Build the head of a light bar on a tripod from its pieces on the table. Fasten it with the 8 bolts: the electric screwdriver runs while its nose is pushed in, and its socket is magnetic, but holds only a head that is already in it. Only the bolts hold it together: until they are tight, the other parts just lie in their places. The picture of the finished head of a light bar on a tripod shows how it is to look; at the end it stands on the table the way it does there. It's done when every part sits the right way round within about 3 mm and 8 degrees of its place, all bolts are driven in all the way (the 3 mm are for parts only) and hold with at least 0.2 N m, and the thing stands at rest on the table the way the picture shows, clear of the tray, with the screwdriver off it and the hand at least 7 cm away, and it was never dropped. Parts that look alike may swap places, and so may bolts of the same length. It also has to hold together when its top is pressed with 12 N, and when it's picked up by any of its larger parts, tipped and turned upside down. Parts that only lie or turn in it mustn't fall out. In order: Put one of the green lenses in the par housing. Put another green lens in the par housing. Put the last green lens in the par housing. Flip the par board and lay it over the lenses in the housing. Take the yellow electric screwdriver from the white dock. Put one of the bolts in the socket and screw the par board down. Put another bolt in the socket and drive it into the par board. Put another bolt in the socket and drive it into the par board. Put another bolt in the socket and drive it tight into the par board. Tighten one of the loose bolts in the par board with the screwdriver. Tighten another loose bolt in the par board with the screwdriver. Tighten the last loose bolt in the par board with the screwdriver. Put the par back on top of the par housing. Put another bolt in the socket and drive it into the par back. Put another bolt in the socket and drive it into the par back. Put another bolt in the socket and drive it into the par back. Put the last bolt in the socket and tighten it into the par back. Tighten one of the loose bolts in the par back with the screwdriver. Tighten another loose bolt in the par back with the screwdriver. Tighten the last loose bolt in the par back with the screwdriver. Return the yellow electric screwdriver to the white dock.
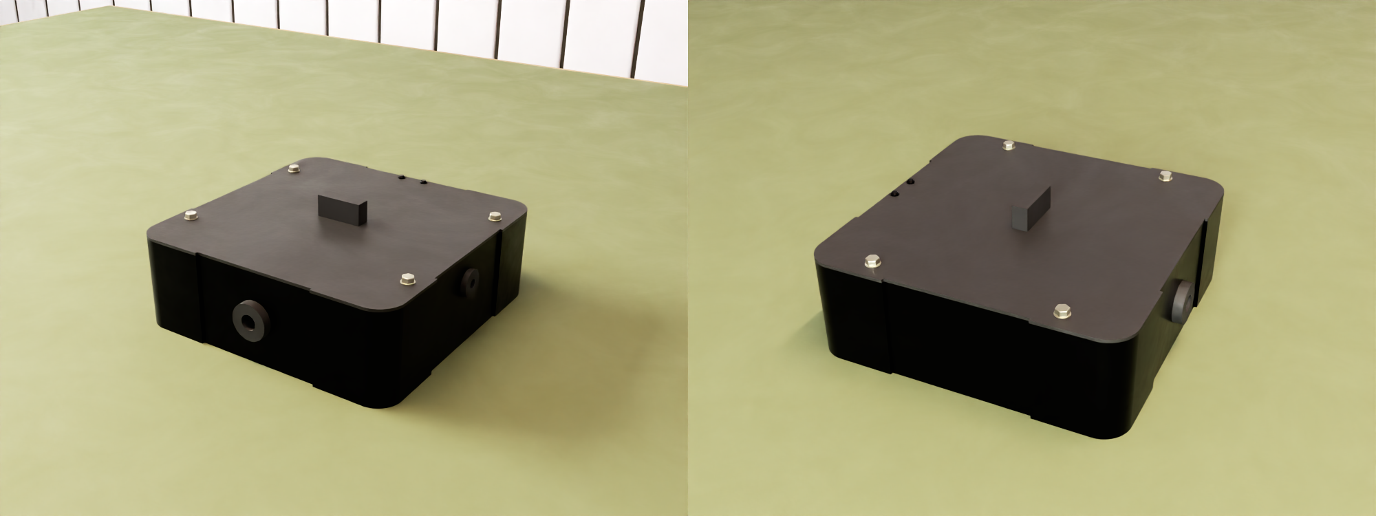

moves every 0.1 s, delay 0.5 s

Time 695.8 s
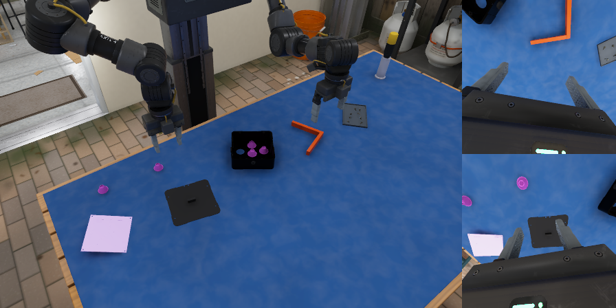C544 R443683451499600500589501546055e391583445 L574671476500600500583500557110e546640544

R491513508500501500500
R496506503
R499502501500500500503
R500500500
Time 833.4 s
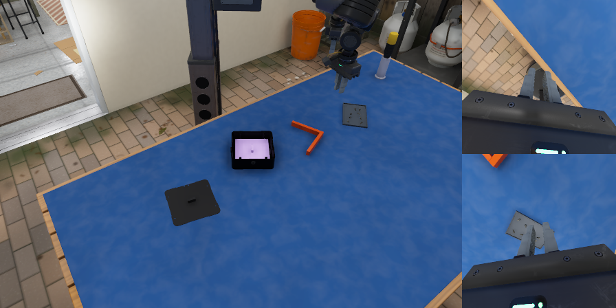C544 R609687538500600501445499584016e592585489 L619693628501600500472501404016e614591679

R489499485500504500500 L502498484500504499500 B511501508
R489500484500504500500e492497487 L502499483500504500500
R490499486500504499500 L501499485500504500500
R493499491 L500499490
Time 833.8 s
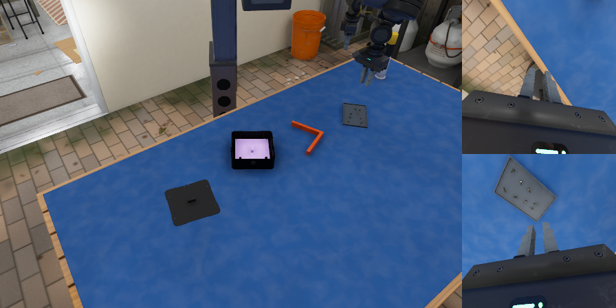C544 R632687547499600500440499580016e620585496 L635694638500600500479500402016e624590687

R497500496500501500500 L501500496
hold
hold
hold
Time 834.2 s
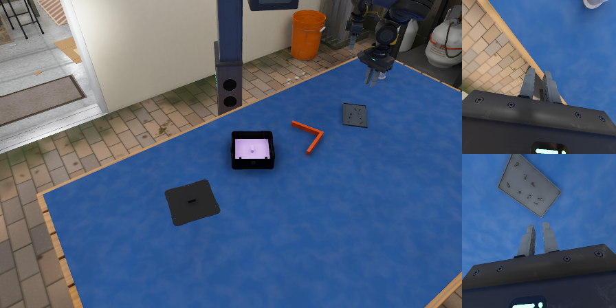C544 R631687543500600500443500582016e621585492 L639693633500600500475500403016e626590682

L499499499
hold
hold
B500500500
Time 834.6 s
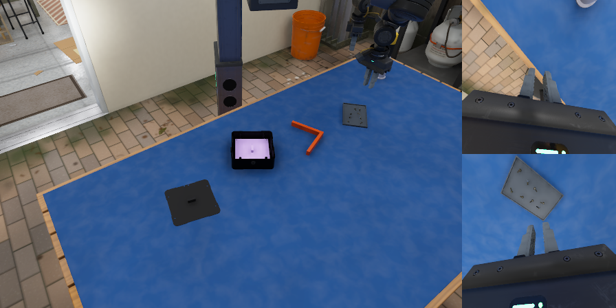C544 R631687542500600500444500583016e620585491 L639694632501600500474500403016e626591681

hold
hold
hold
hold
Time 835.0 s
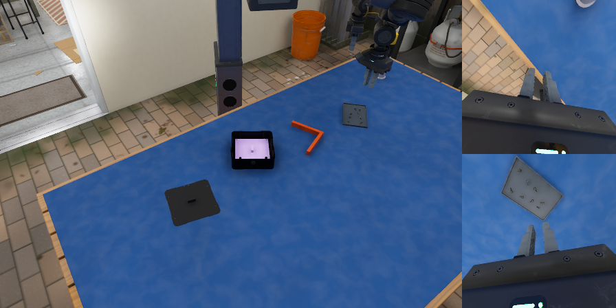C544 R630687542500600500444500583016e620585491 L639693632501600500474500403016e626590681

hold
hold
hold
hold
